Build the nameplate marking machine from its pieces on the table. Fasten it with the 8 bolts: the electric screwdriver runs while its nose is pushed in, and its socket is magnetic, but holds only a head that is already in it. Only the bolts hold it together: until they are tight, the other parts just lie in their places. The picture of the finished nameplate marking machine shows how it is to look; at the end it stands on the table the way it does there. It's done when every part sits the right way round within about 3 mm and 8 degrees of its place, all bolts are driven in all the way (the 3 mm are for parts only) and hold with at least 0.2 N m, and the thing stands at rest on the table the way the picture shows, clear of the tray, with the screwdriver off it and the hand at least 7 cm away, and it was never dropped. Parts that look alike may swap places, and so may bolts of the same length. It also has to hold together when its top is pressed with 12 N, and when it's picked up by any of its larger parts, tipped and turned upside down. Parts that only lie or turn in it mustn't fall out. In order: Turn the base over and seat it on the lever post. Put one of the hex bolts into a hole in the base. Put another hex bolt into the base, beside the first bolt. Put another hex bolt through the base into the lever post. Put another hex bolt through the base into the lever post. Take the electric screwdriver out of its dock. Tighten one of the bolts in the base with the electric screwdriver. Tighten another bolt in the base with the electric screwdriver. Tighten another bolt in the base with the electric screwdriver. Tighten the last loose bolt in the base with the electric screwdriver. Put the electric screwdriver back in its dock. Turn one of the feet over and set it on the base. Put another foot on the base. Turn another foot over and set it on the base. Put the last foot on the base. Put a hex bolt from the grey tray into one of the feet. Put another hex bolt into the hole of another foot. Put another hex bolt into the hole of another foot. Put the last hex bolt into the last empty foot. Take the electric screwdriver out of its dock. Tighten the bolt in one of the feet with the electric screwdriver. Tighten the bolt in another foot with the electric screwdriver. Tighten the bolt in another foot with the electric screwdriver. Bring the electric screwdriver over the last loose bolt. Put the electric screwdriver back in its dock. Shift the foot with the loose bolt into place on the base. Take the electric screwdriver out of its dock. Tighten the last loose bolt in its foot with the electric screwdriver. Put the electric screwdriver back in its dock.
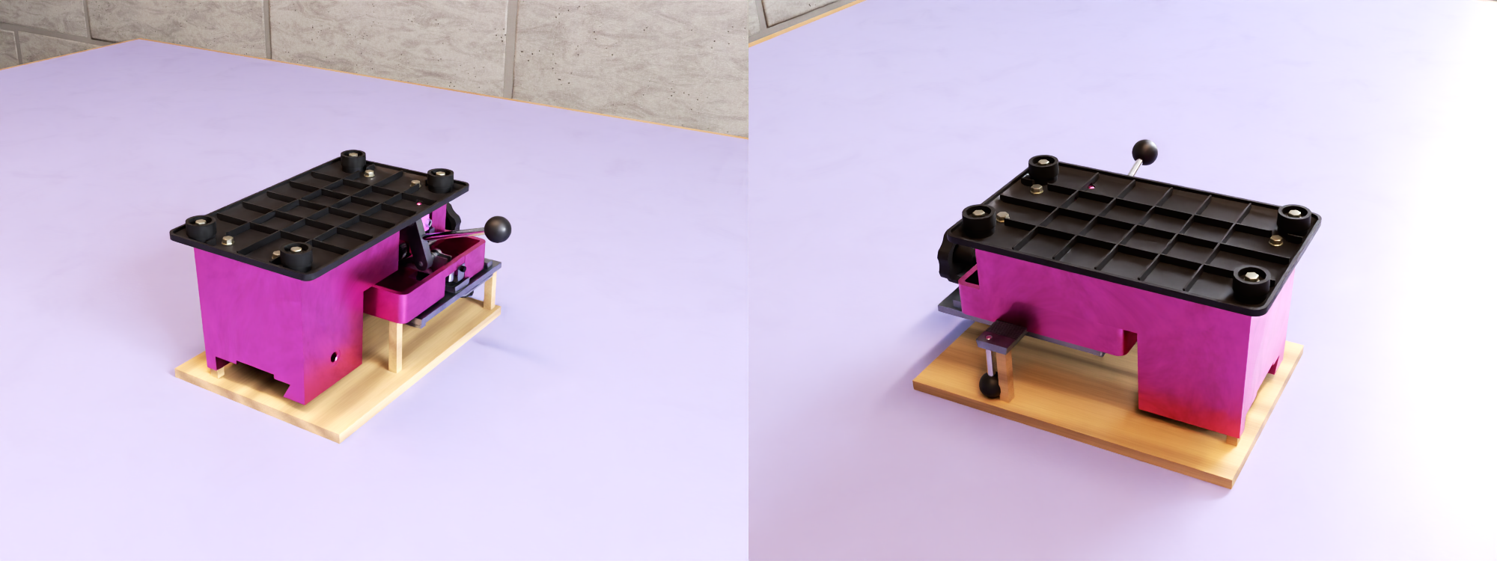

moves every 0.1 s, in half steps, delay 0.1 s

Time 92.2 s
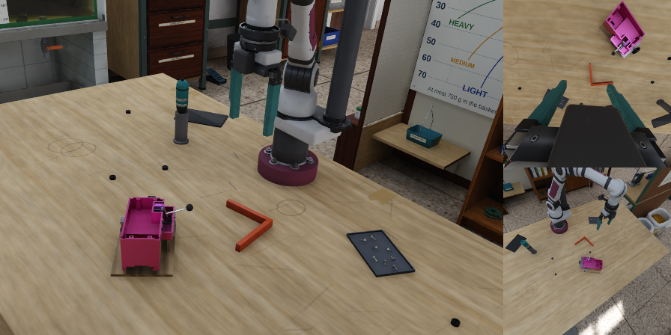C529 R505595462501600500432500573080

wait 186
R500498502
R496490506500504500500
R488482512500512500500
R476476528502526500500
R464476544502538502500
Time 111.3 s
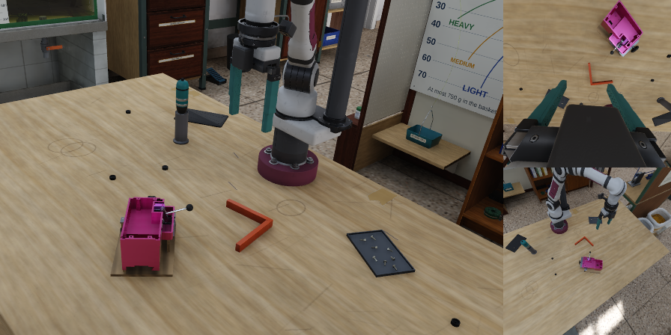C529 R504593463501600500435501576080

R455478560502548502500
R451482570502554502500
R449488573502556502500
R447492577504556500500
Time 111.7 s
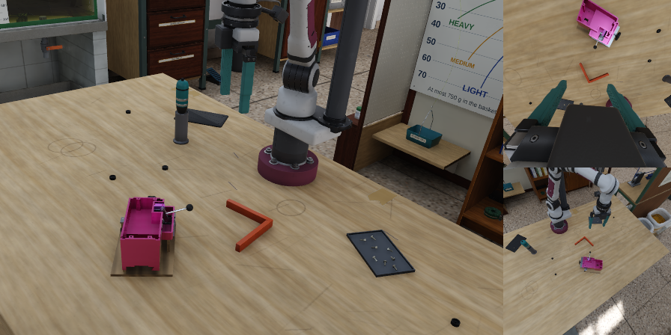C529 R495588474500600500463500593080

R449496581504556500500
R453500586504558502460
R457500588504558502460
R459502588502556502460
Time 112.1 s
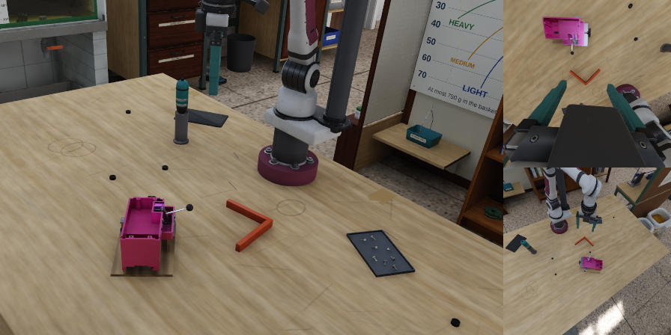C529 R485588491500600501504499600080

R463502588502556502460
R467504590504556502467
R469504590504556502500
R471506590504558500500
